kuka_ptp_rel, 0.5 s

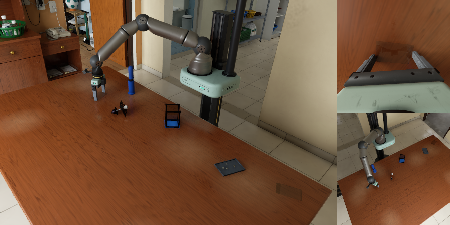R joints 54 68 33 73 -40 51 -137, 556 -370 12, 0 0 -100, -82 -57 0, 106. Torso joints 538. Base. Camera 1293 1028 848, -59 -61 -53, -73 68 4

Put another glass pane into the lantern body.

PTP_REL {A1 0.38, A2 0.22, A3 0.82, A4 0.06, A5 -1.04, A6 0.32, A7 -4.53}
GRIP(106.0)
